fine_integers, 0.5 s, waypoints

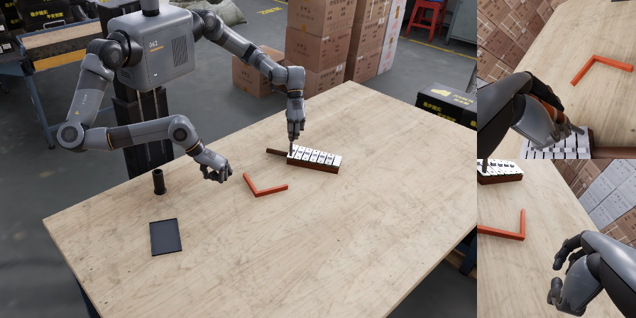R 496 -156 134, 0 0 -100, 87 49 0, 3, tips 17 33 107, 25 60 109, 6 44 75, -13 41 67. L 530 230 147, 0 2 -100, -70 71 2, 20, tips 21 -26 123, 25 -62 124, 6 -63 124, -14 -43 56. Base. Camera 1245 -892 991, -53 60 -59, 75 66 -1
49627,-15646,13394,15815,27142,-34,267,1727,3271,10742,2514,6011,10897,560,4364,7512,-1315,4067,6658,53036,23006,14717,-11941,29002,373,1996,2062,-2628,12321,2491,-6244,12438,560,-6304,12370,-1356,-4279,5622,0,0,0

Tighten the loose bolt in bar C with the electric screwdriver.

49905,-15501,13291,15826,27159,-66,239,1733,3256,10815,2542,6016,10895,560,4369,7453,-1326,4069,6598,52942,23047,13136,-12082,29136,466,410,2140,-5940,11093,2396,-4599,11850,560,-4826,11731,-1338,-4234,5628,-3,-1,-4
